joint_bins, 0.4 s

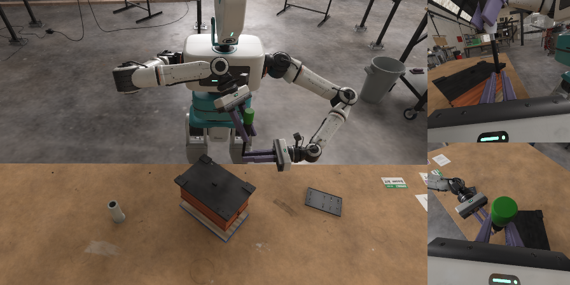R joints 110 20 -82 119 -102 73 -116, 416 82 1100, 49 43 -76, 66 -75 0, 30. L joints 55 65 -77 104 -14 49 -105, 405 83 970, 0 -99 -10, -100 0 0, 15. Torso joints 342. Base. Camera 1087 -64 1767, -69 2 -72, 1 100 2

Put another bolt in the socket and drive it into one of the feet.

128 128 128 128 128 128 128 1 128 129 129 127 128 130 127 29 128 128 128 128
